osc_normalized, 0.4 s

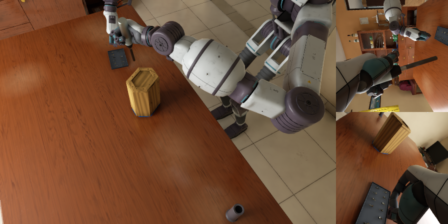R 729 -354 95, 16 -6 -98, 36 93 1, 0, tips 25 50 133, 28 65 135, 9 56 79. L 822 -2 396, 83 -28 -48, 23 96 -16, 0, tips 83 -118 97, 31 -51 98, 8 -44 82. Base. Camera 962 710 1008, -26 -49 -83, -89 46 1

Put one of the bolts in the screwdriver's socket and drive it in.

[0.159, 0.188, 0.328, 0.026, -0.350, -0.266, 1.00, 0.000, 0.000, 0.000, 0.000, 0.000, 0.000, 0.000, 0.000, 0.000, 0.276, -0.166, -0.023, -0.298, 0.271, 0.058, 1.00, 0.000, 0.000, 0.000, 0.000, 0.000, 0.000, 0.000, 0.000, 0.000, 0.000, 0.000, 0.000]
